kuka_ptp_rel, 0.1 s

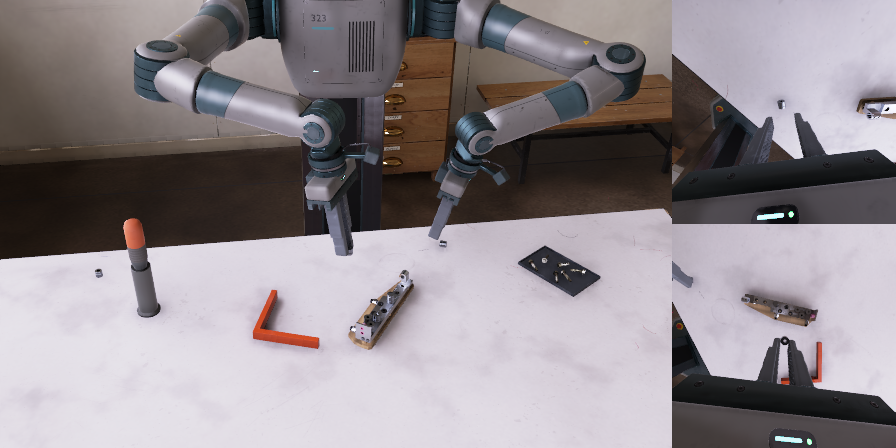R joints 95 19 -98 89 -85 74 3, 655 -9 166, 6 15 -99, 92 -40 0, 15. L joints 83 55 -103 128 -96 67 139, 433 208 51, -10 -23 -97, 92 -39 0, 40. Torso joints 671. Base. Camera 1829 -33 1032, -82 1 -57, 1 100 -1

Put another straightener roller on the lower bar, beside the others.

R: PTP_REL {A1 -1.44, A2 -2.04, A3 -0.36, A4 -2.69, A5 -0.83, A6 -0.88, A7 0.22}
R: GRIP(12.6)
